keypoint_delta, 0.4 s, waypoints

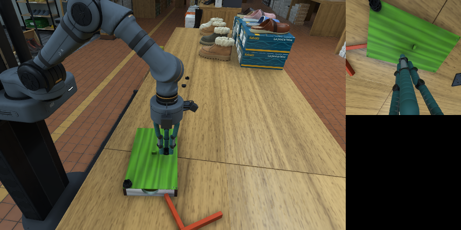R -13 519 544, -1 100 1, -87 -1 49, 23. Base. Camera 610, 1 57 82, 100 -2 0

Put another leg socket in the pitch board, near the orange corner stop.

R518501407480499506525500491
